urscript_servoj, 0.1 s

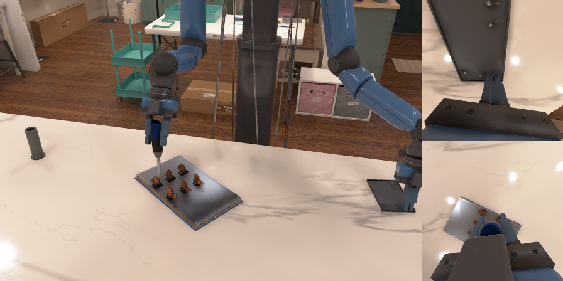R joints -1 -8 113 0 -74 1, 502 -210 180, 52 1 -85, 0 -100 -1, 35. L joints 47 13 64 12 -67 -51, 420 523 18, 26 0 -97, 1 100 0, 2. Torso joints 785. Camera 1369 166 747, -83 -20 -52, -24 97 0
servoj([-0.0117, -0.1311, 1.9641, 0.0014, -1.2841, 0.0177]) # right
rq_move(160) # right
servoj([0.8240, 0.2237, 1.1131, 0.2059, -1.1679, -0.8958]) # left
rq_move(249) # left
set_torso([0.785])

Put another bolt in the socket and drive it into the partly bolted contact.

servoj([-0.0132, -0.1309, 1.9640, -0.0012, -1.2844, 0.0184]) # right
rq_move(254) # right
servoj([0.8244, 0.2240, 1.1114, 0.2066, -1.1664, -0.8967]) # left
rq_move(242) # left
